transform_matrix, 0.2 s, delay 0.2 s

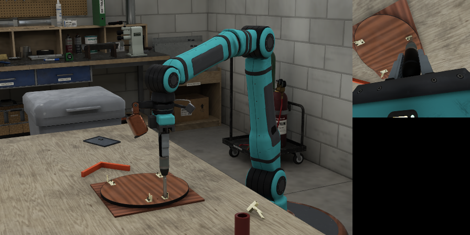R 635 297 176, 0 1 -100, 17 98 1, 31. Camera 1220 1724 644, -39 -89 -23, -91 41 -2
matrix: -0.985 0.173 0.003 0.635 0.173 0.985 0.008 0.297 -0.002 0.008 -1.000 0.176; gripper: 0.031

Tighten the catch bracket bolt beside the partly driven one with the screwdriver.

matrix: -0.985 0.173 0.005 0.635 0.173 0.985 0.005 0.297 -0.004 0.006 -1.000 0.173; gripper: 0.000
